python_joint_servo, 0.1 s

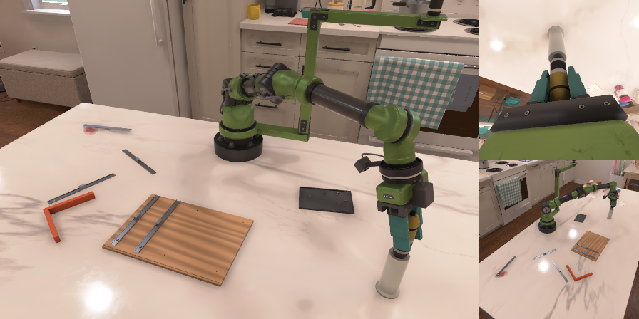R joints -35 62 40 35 -57 83 -28, 446 491 156, 17 29 -94, -86 50 0, 35. Camera 988 351 632, -79 -28 -54, -33 95 -1
arm.servo_j([-0.610, 1.091, 0.693, 0.605, -0.993, 1.441, -0.481])
arm.gripper.move(0.035)

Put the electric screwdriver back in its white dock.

arm.servo_j([-0.615, 1.099, 0.692, 0.594, -0.995, 1.442, -0.484])
arm.gripper.move(0.052)
